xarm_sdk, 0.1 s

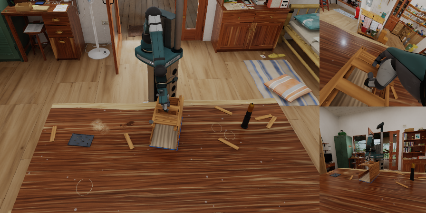R 455 501 233, -13 26 -96, 88 47 0, 13, tips 17 26 107, 18 63 108, 6 45 63. Base. Camera 1318 1153 1282, -56 -46 -69, -65 76 1
arm.set_servo_cartesian([455.5, 501.1, 232.8, 179.7, -16.7, 118.4])
arm.set_gripper_position(112)
arm.move_thumb(17.1, 26.1, 106.6)
arm.move_index(18.1, 62.6, 108.3)
arm.move_middle(6.4, 44.8, 63.0)
base.move(0.0, 0.0, 0.0)

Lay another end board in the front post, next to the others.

arm.set_servo_cartesian([455.5, 501.0, 224.5, 180.1, -15.8, 119.1])
arm.set_gripper_position(0)
arm.move_thumb(16.3, 28.9, 104.1)
arm.move_index(18.7, 55.6, 104.8)
arm.move_middle(6.4, 44.9, 62.9)
